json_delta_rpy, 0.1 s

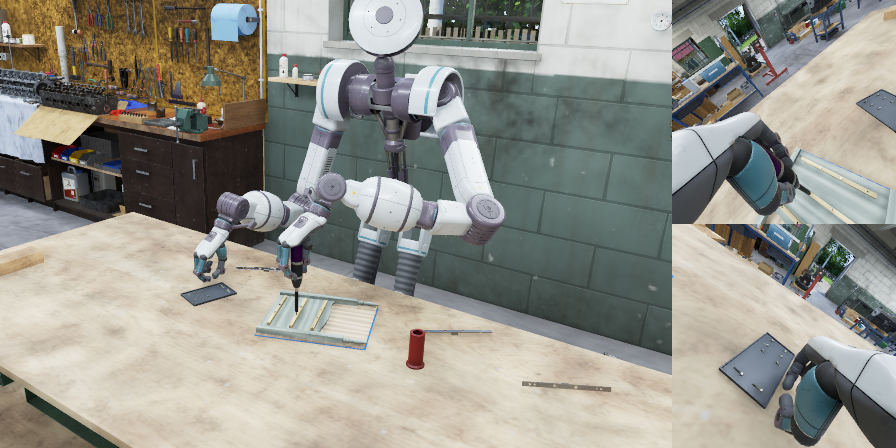R 651 -281 777, 0 0 -100, 99 -13 0, 0, tips 24 44 133, 27 73 135, 9 54 93. L 690 96 926, -4 -1 -100, -98 21 4, 23, tips 19 -31 152, 32 -73 154, 7 -75 154. Base. Camera 1916 1053 1608, -78 -53 -33, -56 82 3

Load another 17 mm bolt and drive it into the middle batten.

{"left": {"position": {"x": 0.1, "y": 0.0, "z": -0.3}, "grip": 0.07}}
